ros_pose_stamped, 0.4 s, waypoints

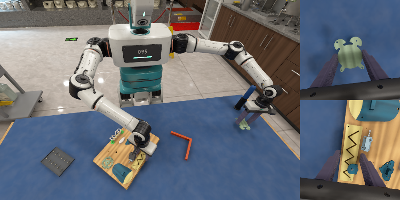R 531 -57 37, -1 -1 -100, -68 -73 1, 52. L 437 602 55, 5 -9 -99, -15 -99 8, 62. Base. Camera 804 -82 768, -67 13 -73, 17 99 2
right_pose: {position: {x: 0.5314, y: -0.0571, z: 0.0367}, orientation: {x: 0.930, y: -0.367, z: -0.004, w: 0.005}}
right_gripper: {position: 0.0521}
left_pose: {position: {x: 0.4370, y: 0.6023, z: 0.0548}, orientation: {x: 0.996, y: -0.073, z: 0.027, w: 0.044}}
left_gripper: {position: 0.0621}
base: {forward: 0.0000, left: 0.0000, turn_left: 0.000}

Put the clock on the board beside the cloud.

right_pose: {position: {x: 0.5215, y: -0.0441, z: 0.0802}, orientation: {x: 0.973, y: -0.200, z: -0.050, w: -0.105}}
right_gripper: {position: 0.0401}
left_pose: {position: {x: 0.4389, y: 0.4775, z: 0.0870}, orientation: {x: 0.958, y: -0.135, z: 0.128, w: 0.216}}
left_gripper: {position: 0.0523}
